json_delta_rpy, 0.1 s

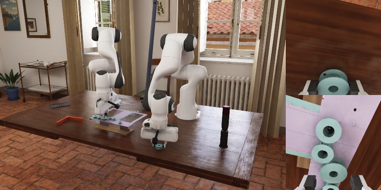R 519 -43 100, 0 0 -100, 98 22 0, 48. L 611 385 24, 0 0 -100, 19 -98 0, 40. Camera 1797 916 669, -85 -45 -27, -46 89 -1

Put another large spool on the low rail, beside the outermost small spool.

{"right": {"position": {"x": -1.1, "y": 0.3, "z": 2.8}, "rotation": {"roll": 0.0, "pitch": 0.0, "yaw": 1.0}}, "left": {"position": {"x": -0.3, "y": -1.9, "z": 3.5}, "grip": 0.44}}
